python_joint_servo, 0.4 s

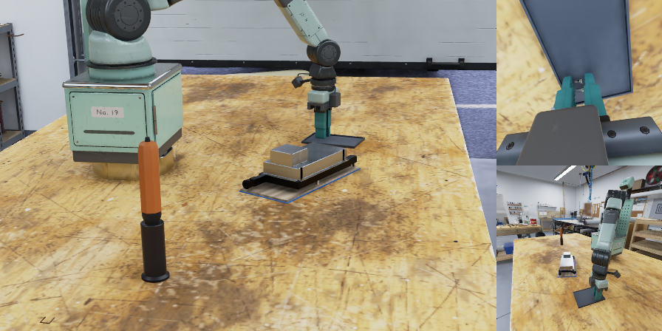R joints -45 67 -9 79 15 34 49, 431 329 15, 0 0 -100, -34 -94 0, 17. Camera 637 -1728 570, -19 94 -30, 98 19 -2
arm.servo_j([-0.793, 1.178, -0.162, 1.387, 0.269, 0.600, 0.857])
arm.gripper.move(0.017)

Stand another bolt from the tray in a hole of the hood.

arm.servo_j([-0.749, 1.123, -0.106, 1.463, 0.248, 0.521, 0.744])
